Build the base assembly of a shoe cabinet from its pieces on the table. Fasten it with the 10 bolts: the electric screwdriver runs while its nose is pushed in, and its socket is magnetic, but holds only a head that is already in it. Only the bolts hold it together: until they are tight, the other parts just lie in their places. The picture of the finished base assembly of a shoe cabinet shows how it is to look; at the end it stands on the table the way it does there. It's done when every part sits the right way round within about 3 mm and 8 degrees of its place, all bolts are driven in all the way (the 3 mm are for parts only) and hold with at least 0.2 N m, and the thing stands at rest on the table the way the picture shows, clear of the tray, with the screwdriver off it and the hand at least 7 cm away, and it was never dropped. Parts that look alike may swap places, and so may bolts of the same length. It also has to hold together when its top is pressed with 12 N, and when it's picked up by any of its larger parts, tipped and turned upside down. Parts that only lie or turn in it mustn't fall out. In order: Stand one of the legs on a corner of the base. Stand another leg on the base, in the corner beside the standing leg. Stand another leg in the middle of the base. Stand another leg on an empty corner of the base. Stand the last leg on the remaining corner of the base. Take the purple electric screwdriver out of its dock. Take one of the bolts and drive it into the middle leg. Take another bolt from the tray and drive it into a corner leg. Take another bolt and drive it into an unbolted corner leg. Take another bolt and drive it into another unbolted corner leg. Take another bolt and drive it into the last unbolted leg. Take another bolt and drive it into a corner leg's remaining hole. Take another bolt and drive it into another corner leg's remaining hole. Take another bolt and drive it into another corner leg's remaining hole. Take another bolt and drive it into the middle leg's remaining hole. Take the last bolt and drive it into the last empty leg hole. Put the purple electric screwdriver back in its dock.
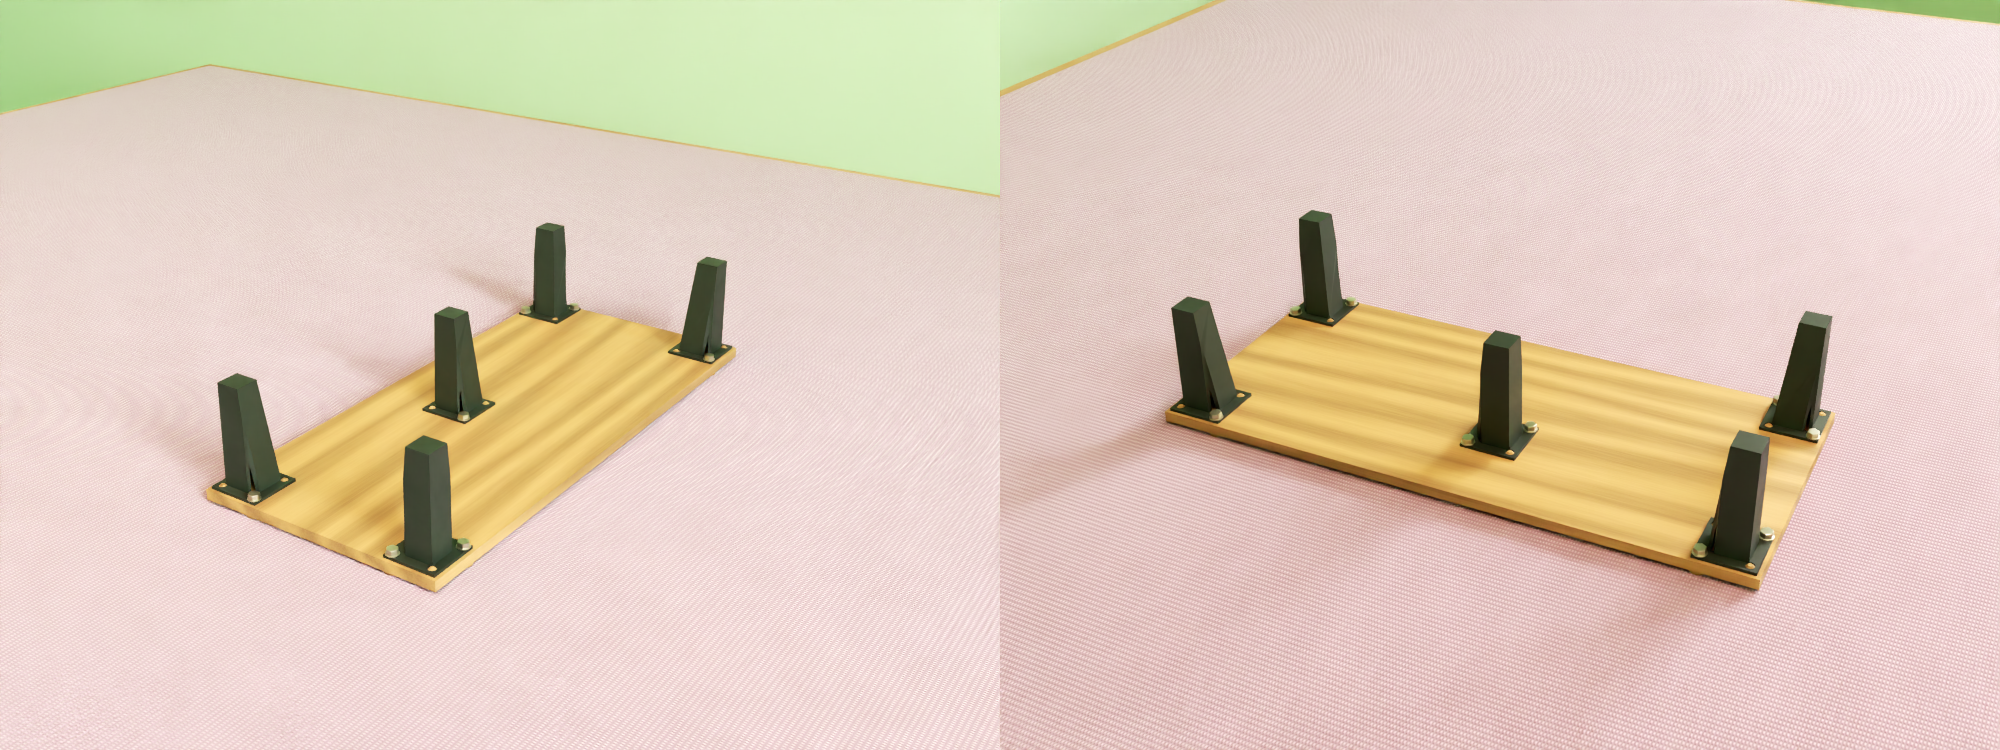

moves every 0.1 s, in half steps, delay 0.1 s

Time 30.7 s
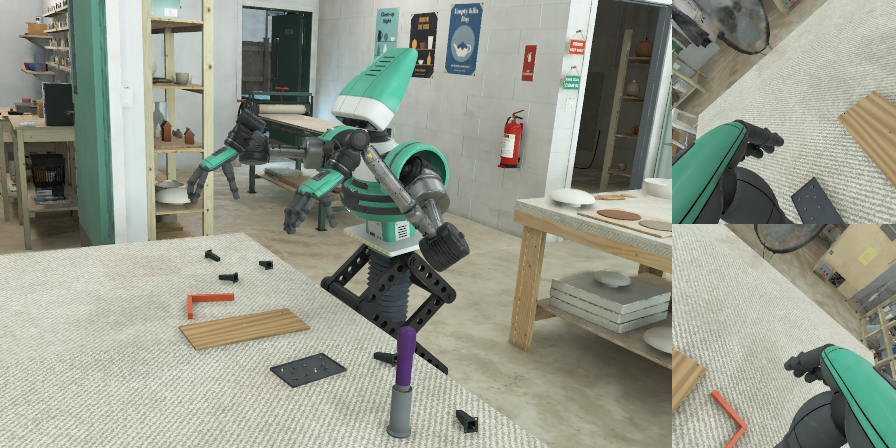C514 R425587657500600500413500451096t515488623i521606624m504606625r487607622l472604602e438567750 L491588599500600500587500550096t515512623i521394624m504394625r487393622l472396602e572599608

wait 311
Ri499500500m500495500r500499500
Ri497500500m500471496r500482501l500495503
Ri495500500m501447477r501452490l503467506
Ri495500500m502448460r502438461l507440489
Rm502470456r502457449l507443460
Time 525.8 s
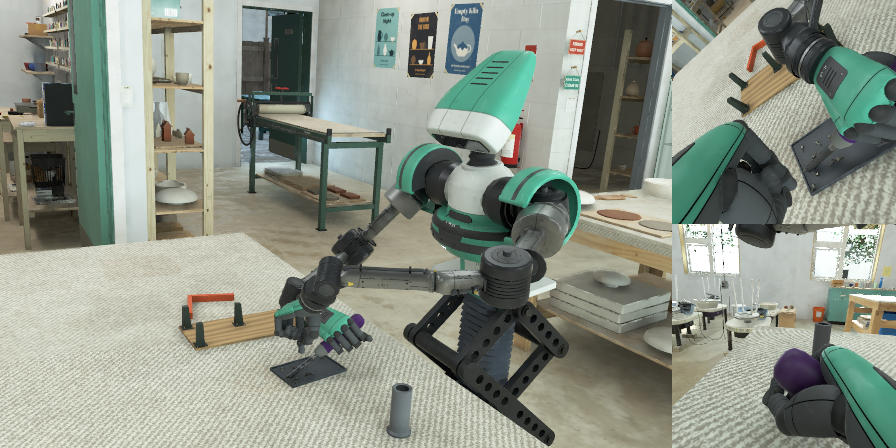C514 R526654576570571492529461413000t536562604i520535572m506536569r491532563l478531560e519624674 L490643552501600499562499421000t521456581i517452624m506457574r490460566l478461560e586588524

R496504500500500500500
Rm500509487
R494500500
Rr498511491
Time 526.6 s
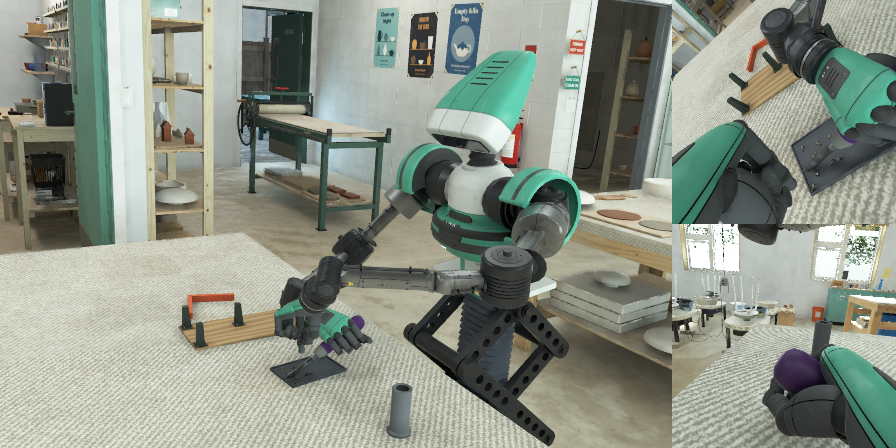C514 R526655576569572491529461413000t536562604i520535572m505536568r490532563l478531560e520624674 L490643552501600499562499421000t521456581i517452624m506457574r490460566l478461560e586588524

hold
hold
hold
Rl501509489
Rr499512491
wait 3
R498500500502498498500
R498504504510492504500e486486490
R498508510520486511500
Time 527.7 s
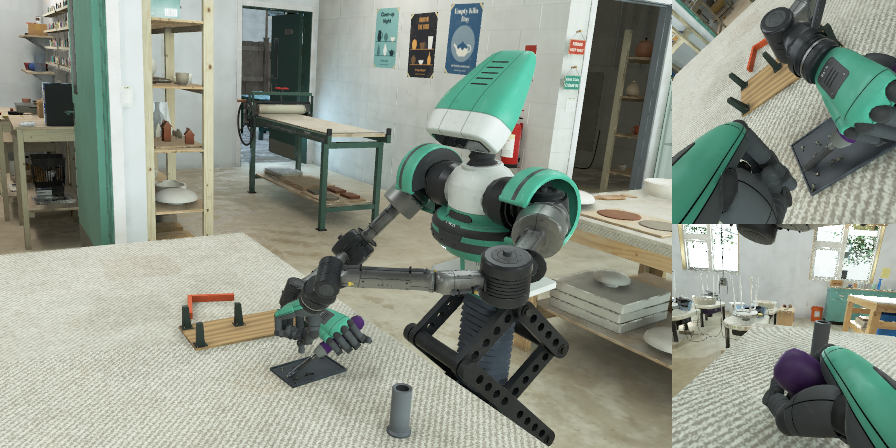C514 R526655576569572492530462412000t536562604i520535572m505536569r491532563l478531560e519624674 L490643552501600499562499421000t521456581i517452624m506457574r490460566l478461560e586588524

R496506510518486509500
Rm501509487
R502498496494504494500
R506498488480512487500
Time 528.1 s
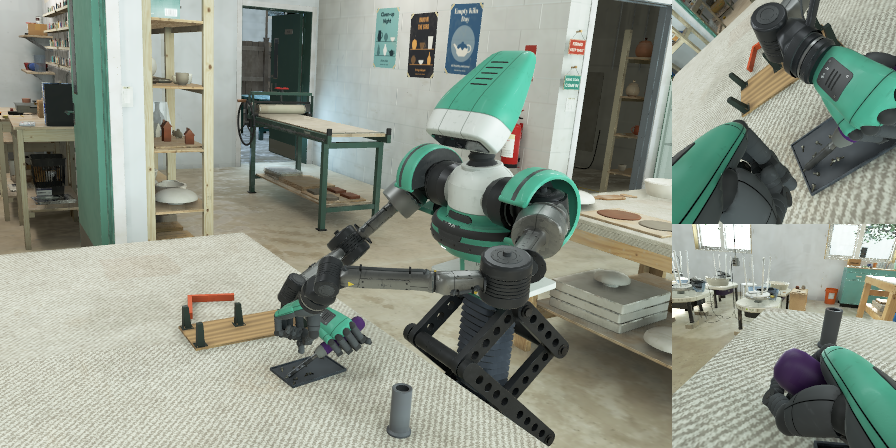C514 R526656578564577503537472412000t536562604i520535572m505536569r491532563l478531560e516621673 L490643552501600499562499421000t521456581i517452624m506457574r490460566l478461560e586588524

R505494484473518483500
R503494484471518483500
R502494490482512487500
Rl500509489
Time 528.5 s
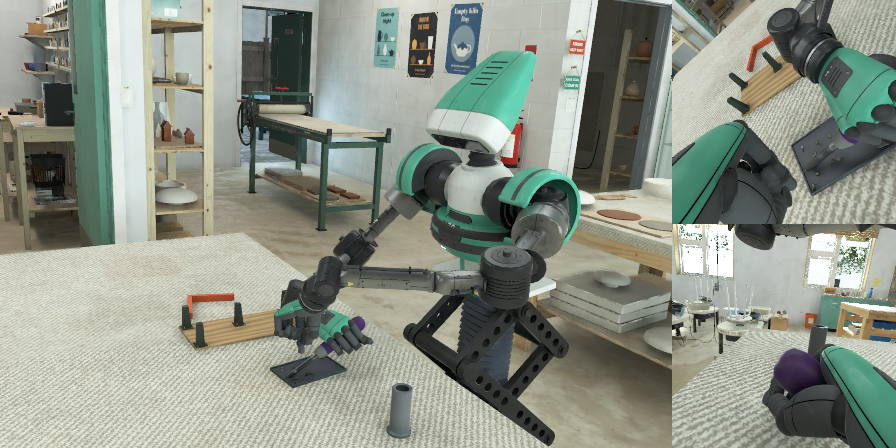C514 R527655574570569482524454414000t536562604i520535572m506536569r491532563l478531560e522627676 L490643552501600500562499421000t521456581i517452624m506457574r490460566l478461560e586588524

R500502504508494502500
R498504508520486509500
R500504510518486509500
R504500508
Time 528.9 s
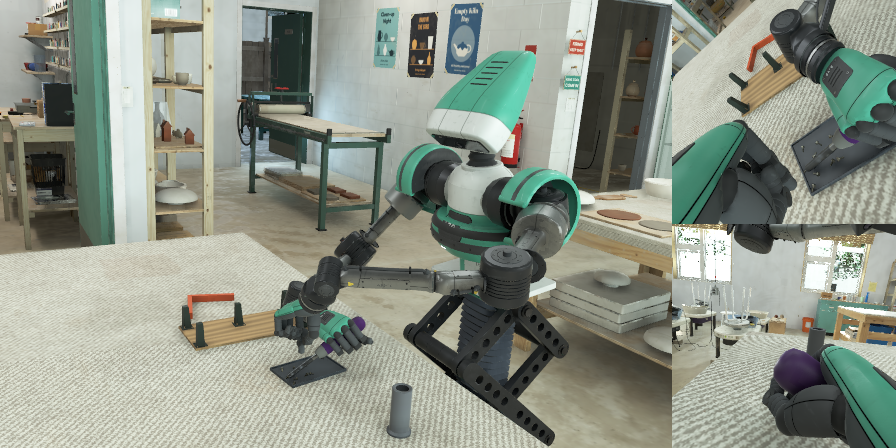C514 R527655575569571486526457414000t536562604i520535572m506536569r491532563l478531560e521626676 L490643552501600499562499421000t521456581i517452624m506457574r490460566l478461560e586588524

R516492511500498504500r499512491
R525486515494498510500i501510483
R525484515492498514500
R520486511492500514500e497498530
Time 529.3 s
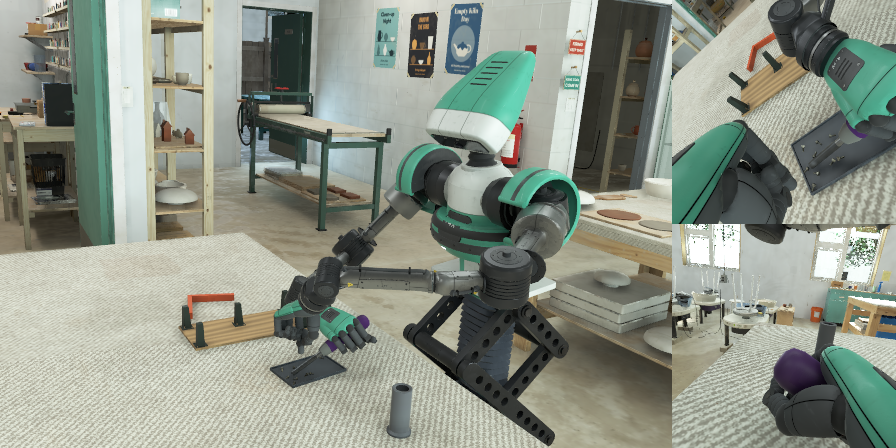C514 R529654577566575489531460414000t536562604i520535572m506536569r491532563l478531560e520626678 L490643552501600500562499421000t521456581i517452624m506457574r490460566l478461560e586588524

R512490508
R506494504
hold
R500498500
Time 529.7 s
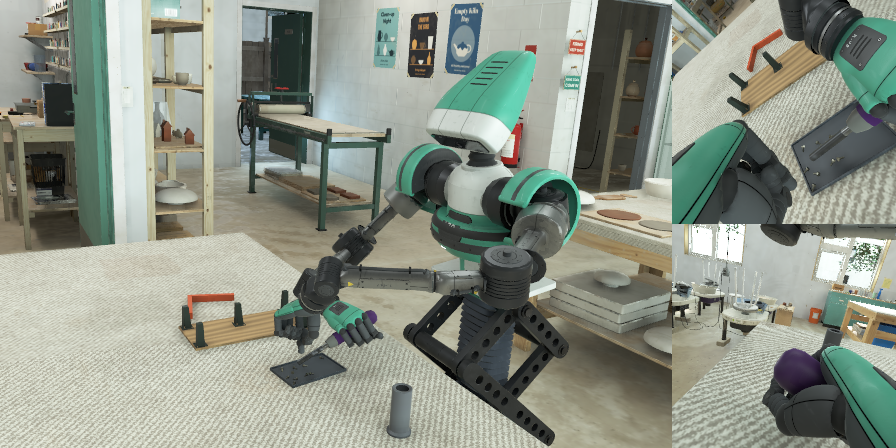C514 R532653579561578487533460415000t535562604i519535572m506536569r491532563l478531560e520625683 L490643552501600500562499421000t521456581i517452624m506457574r490460566l478461560e586588524

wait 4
Rr499511490
hold
hold
Ri502510483
hold
R500498500498500504500l500508489
hold
R500498500500500502500
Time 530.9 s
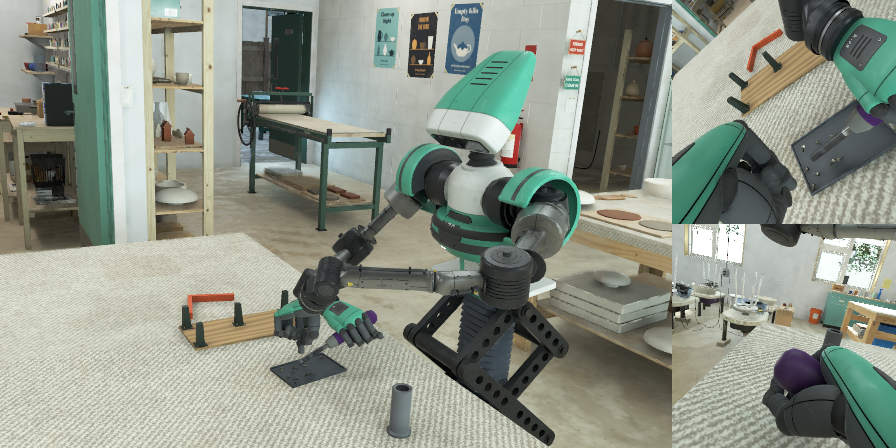C514 R532653579561578487534459415000t535562604i520535572m506536568r491532563l478531560e520626683 L490643552501600500562499421000t521456581i517452624m506457574r490460566l478461560e586588524

Rr499512491
hold
hold
hold
hold
hold
hold
hold
hold
hold
hold
hold
Rl501509489
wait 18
Rm500509488
hold
hold
hold
hold
hold
hold
hold
hold
hold
hold
hold
hold
Rl500508488
Rm501509487
hold
hold
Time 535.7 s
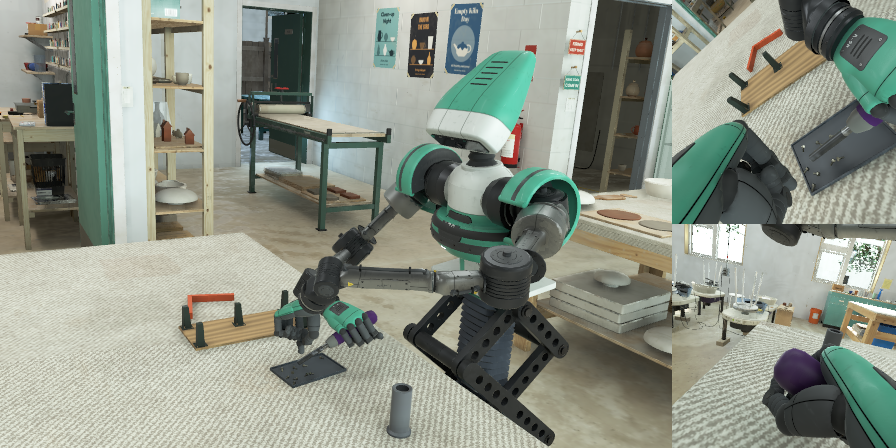C514 R532653579561578487534459415000t535562604i520535572m505536569r491532563l478531560e520625683 L490643552501600500562499421000t521456581i517452624m506457574r490460566l478461560e586588524

hold
hold
hold
hold
hold
hold
hold
Rl501509489
hold
hold
Rr498512491
hold
hold
hold
hold
hold
Rr499512491
hold
hold
hold
hold
hold
hold
hold
hold
hold
hold
hold
Rl500509489
hold
hold
hold
hold
hold
hold
hold
Rr499512491
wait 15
R496494504502498498500
R488486508504492492500
R477476519505484480500
R465466527509478470500
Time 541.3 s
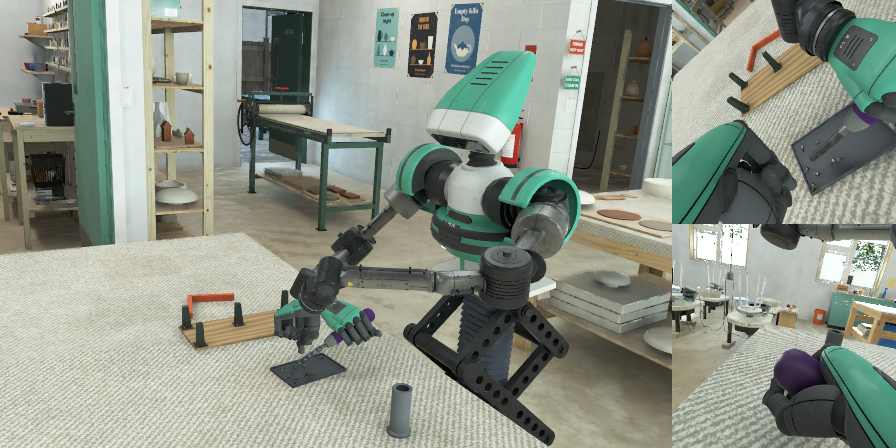C514 R530650581567574492535459416000t535562604i520535572m505536569r491532563l478531560e519624680 L490643552501600499562499421000t521456581i517452624m506457574r490460566l478461560e586588524

R459468529511476470500
R463474521509478474500r499511490
R474492511505486482500
R484506499
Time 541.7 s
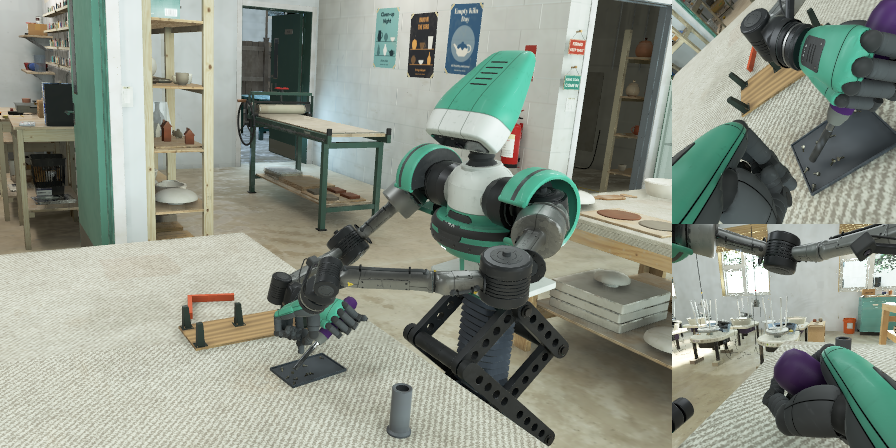C514 R523645586580559506538456419000t535562604i520535572m505536568r491532563l478531560e516621671 L490643552501600499562499421000t521456581i517452624m506457574r490460566l478461560e586588524

R492512494
R496510494
R496506498
hold
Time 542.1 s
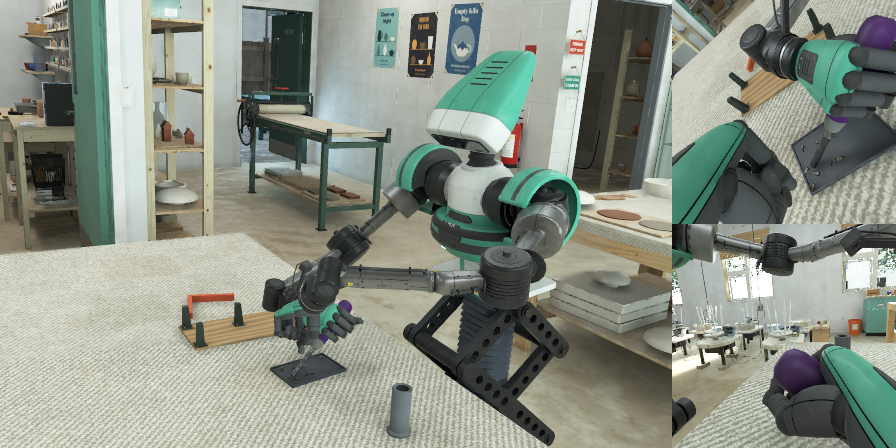C514 R522647585581559507539456419000t535562604i520535572m505536568r491532563l478531560e516620668 L490643552501600499562499421000t521456581i517452624m506457574r490460566l478461560e586588524

Rr499512491
hold
R500500500502500500500
hold
hold
hold
hold
hold
Rm500509488
hold
hold
hold
hold
hold
hold
hold
hold
Ri502510482
hold
hold
hold
hold
Rm501509487
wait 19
Ri501510483
hold
hold
hold
hold
hold
Ri502510483
hold
hold
hold
hold
hold
Rr498512492
hold
R500496498
R500492496500502498500
R498490494
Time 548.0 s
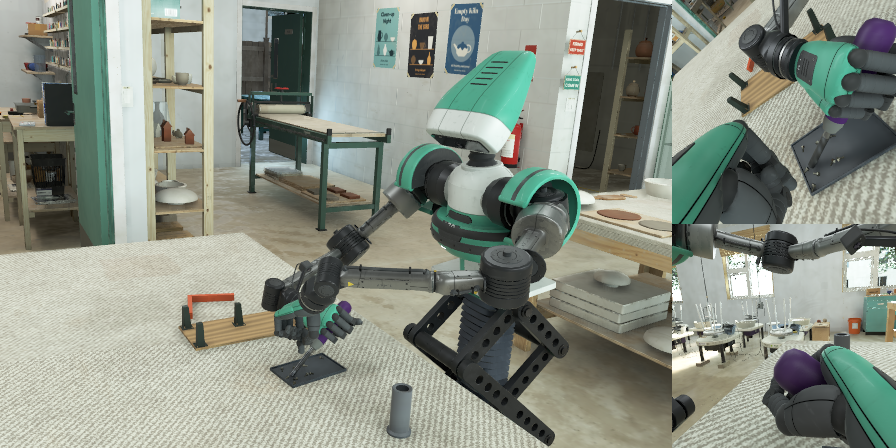C514 R521648584580559507539457419000t535562604i520535572m505536569r490532564l478531560e516620668 L490643552501600500562499421000t521456581i517452624m506457574r490460566l478461560e586588524

R498490494r499512491
R498492496
R498496496
R496498498
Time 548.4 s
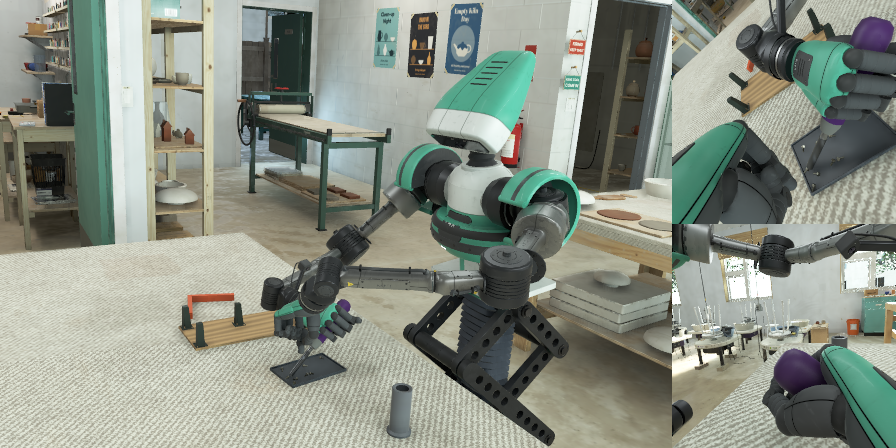C514 R521646583581558506538456418000t535562604i520535572m505536569r491532564l478531560e516619667 L490643552501600500562499421000t521456581i517452624m506457574r490460566l478461560e586588524

R496498498500500502500
R498500498
R500502498
R500504500
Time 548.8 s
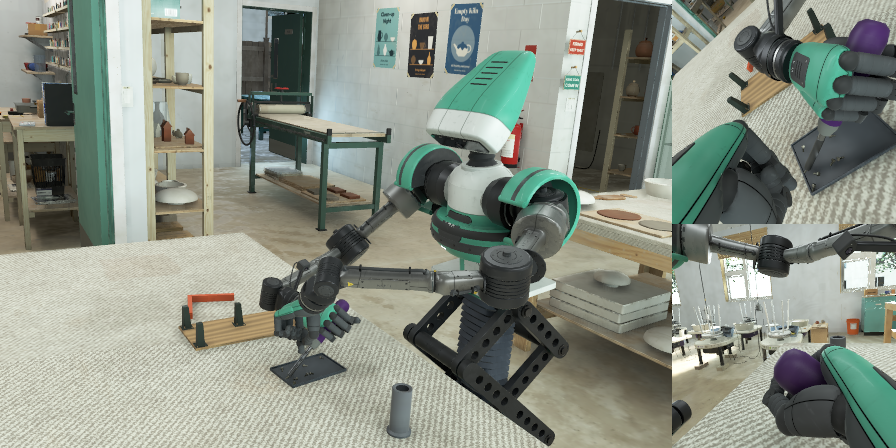C514 R520646583581558506538456418000t535562604i520535572m505536569r491532564l478531560e516619666 L490643552501600500562499421000t521456581i517452624m506457574r490460566l478461560e586588524

R500502502
R500502502
R500504502r499511490
R502508502496500506500
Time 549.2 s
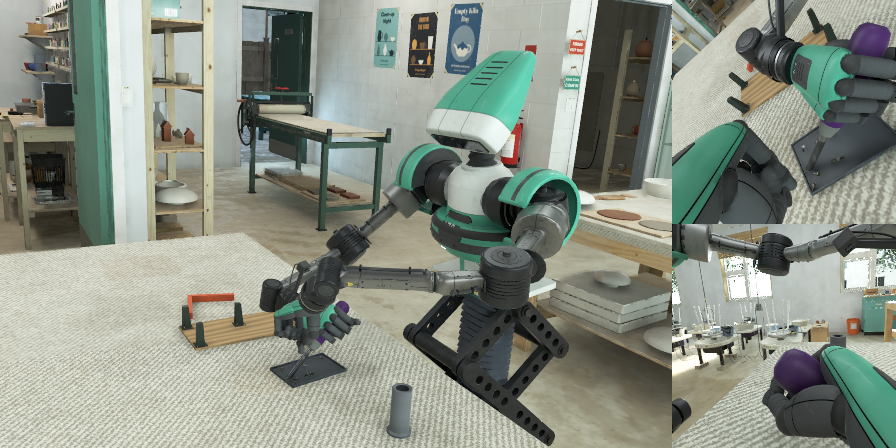C514 R520647583581558506538456418000t535562604i520535572m505536569r491532564l478531560e516619666 L490643552501600500562499421000t521456581i517452624m506457574r490460566l478461560e586588524

R506514504492500510500
R508518506490500510500
R508518506490500510500
R506516504492500508500l501508488
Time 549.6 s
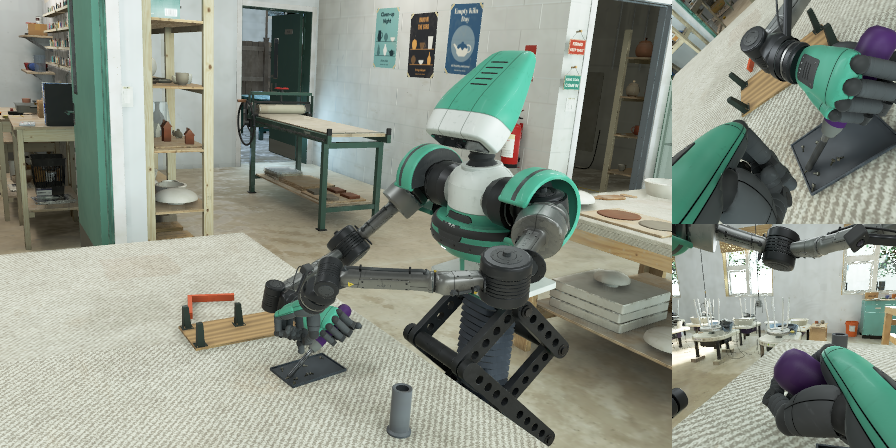C514 R521650584578563503540455420000t535562604i520535572m505536568r491532563l478531560e516620668 L490643552501600500562499421000t521456581i517452624m506457574r490460566l478461560e586588524

R502512504494500506500
R500506502496500504500m501509488
R500502500r499512491
R500500498
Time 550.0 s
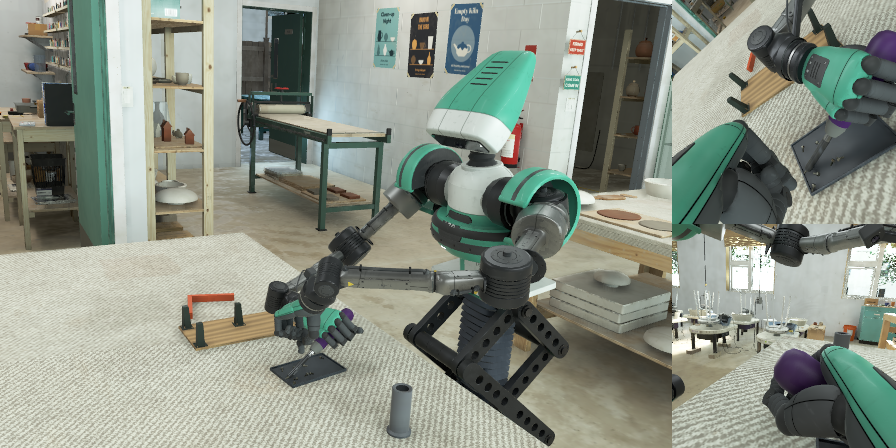C514 R522653584574567500543453423000t535562604i520535572m506536568r491532563l478531560e517622670 L490643552501600500562499421000t521456581i517452624m506457574r490460566l478461560e586588524

hold
hold
R500498500
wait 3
Rl500509489
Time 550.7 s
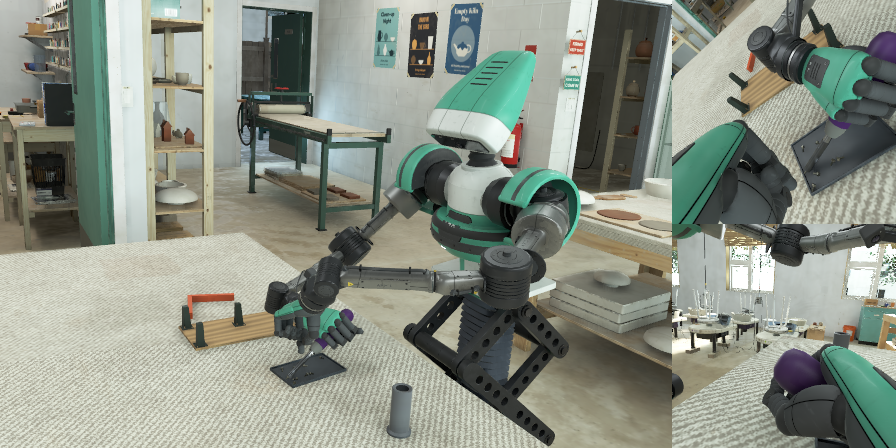C514 R522653584574567500543453423000t535562604i520535572m506536569r491532563l478531560e517621670 L490643552501600500562499421000t521456581i517452624m506457574r490460566l478461560e586588524

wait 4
Rl501509489
hold
hold
hold
R498500504506496506500
R496504508515488518500
R496504508515488518500
R498502504508492510500e488484494
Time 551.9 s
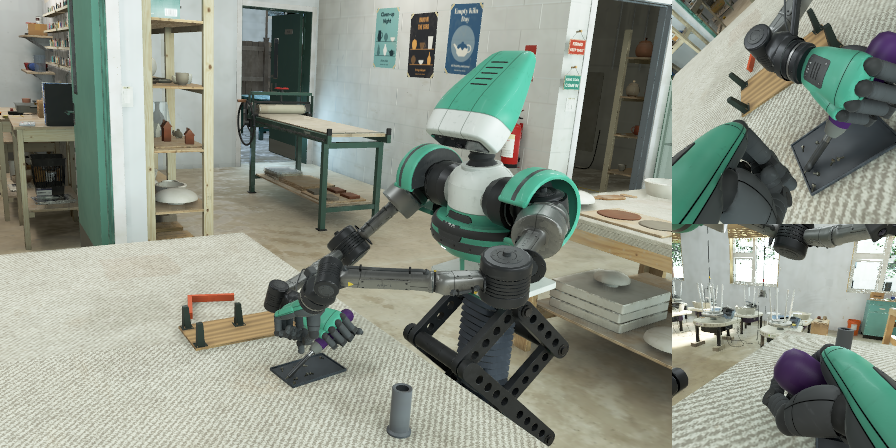C514 R521654585569572508550461423000t535562604i520535572m506536569r491532563l478531560e515619668 L490643552501600500562499421000t521456581i517452624m506457574r490460566l478461560e586588524

R500498498496502496500
R504494492486512486500l500509489
R508492488477518481500m500509488
R508490488475520479500
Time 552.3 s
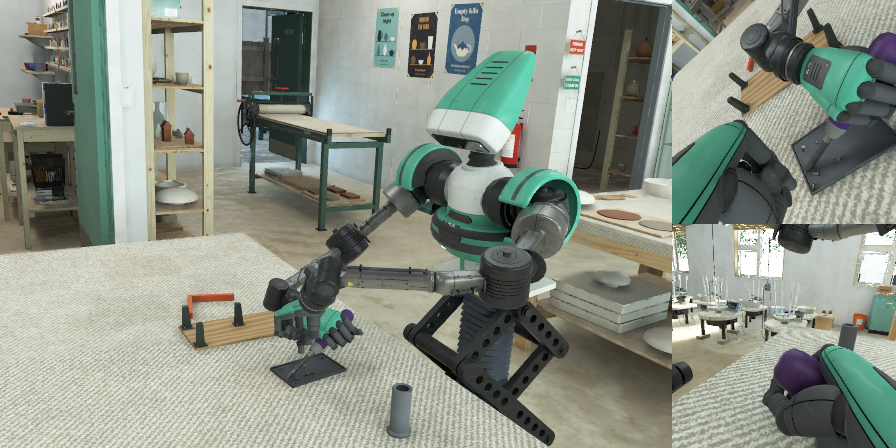C514 R522654584572569502545455423000t535562604i520535572m506536569r491532563l478531560e517621670 L490643552501600500562499421000t521456581i517452624m506457574r490460566l478461560e586588524

R506492492481516483500r499512492
R502496496
R500498502504496504500
R496502506515488516500
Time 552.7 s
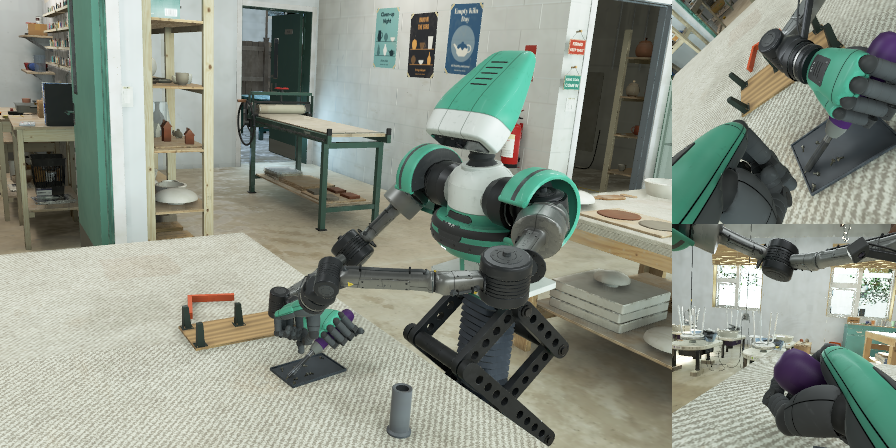C514 R523653582578561489533443425000t535562604i520535572m505536569r491532564l478531560e520624672 L490643552501600500562499421000t521456581i517452624m506457574r490460566l478461560e586588524

R496502510515486516500
R500502510508492510500r499512491
R512498514500498508500
R521494519492500510500
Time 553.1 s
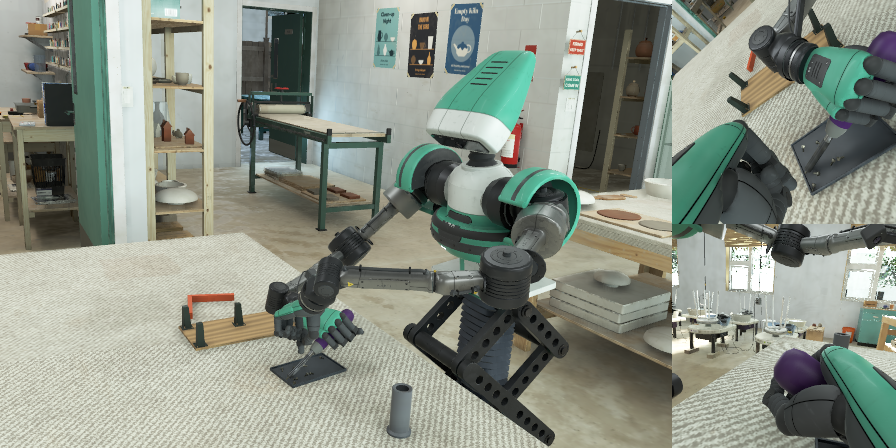C514 R522654584574568500543453423000t535562604i520535572m505536569r491532564l478531560e517622670 L490643552501600500562499421000t521456581i517452624m506457574r490460566l478461560e586588524

R523490521488500512500
R519492519488500512500
R510494512490500510500
R504496506
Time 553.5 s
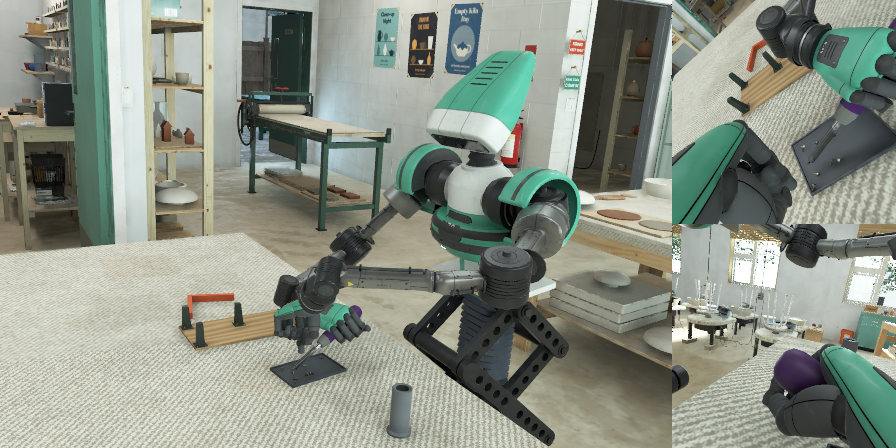C514 R526653588568573495547451426000t535562604i520535572m505536569r491532564l478531560e519624680 L490643552501600500562499421000t521456581i517452624m506457574r490460566l478461560e586588524

hold
hold
Rm501509487r499511491
hold
hold
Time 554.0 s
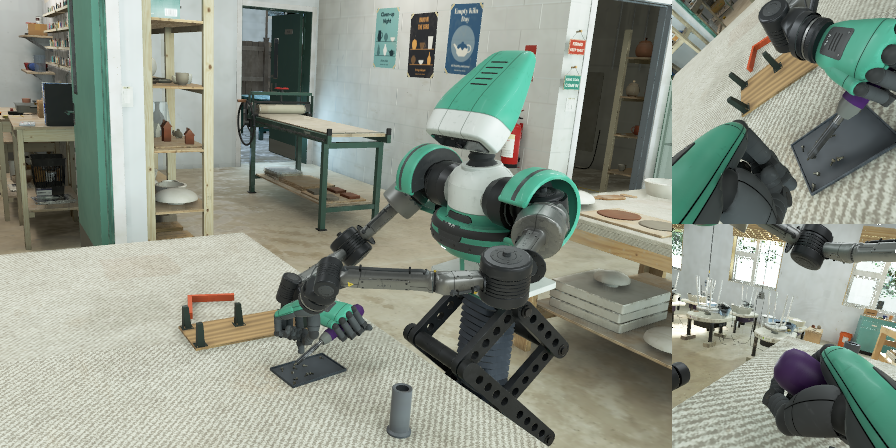C514 R527653588567574494548451427000t535562604i520535572m505536568r491532563l478531560e519624680 L490643552501600500562499421000t521456581i517452624m506457574r490460566l478461560e586588524

hold
hold
hold
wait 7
Rr498511491
